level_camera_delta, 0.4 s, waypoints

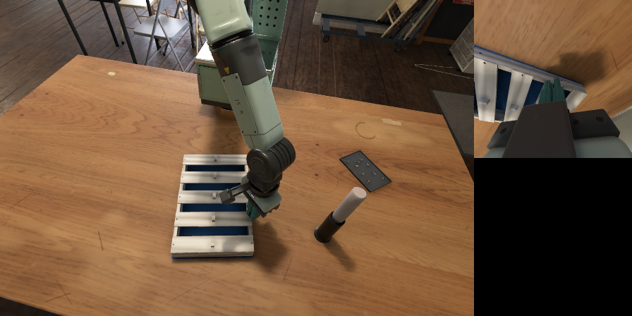R 66 586 275, -6 100 -5, 57 -1 -82, 6. Camera 651, 3 79 62, 100 -4 0

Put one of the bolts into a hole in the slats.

R500505500500500500494
